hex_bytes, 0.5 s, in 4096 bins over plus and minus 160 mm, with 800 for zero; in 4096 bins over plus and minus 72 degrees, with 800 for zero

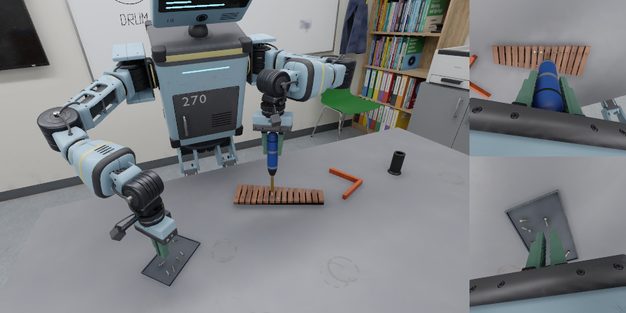R -233 540 462, 1 100 -1, -84 1 54, 8. L 93 368 683, 0 100 1, -96 0 28, 33. Base. Camera 585, -3 49 87, 100 7 0

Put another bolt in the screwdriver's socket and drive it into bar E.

8108008577F87FB80DEA58017FF808800800800D1C800800800
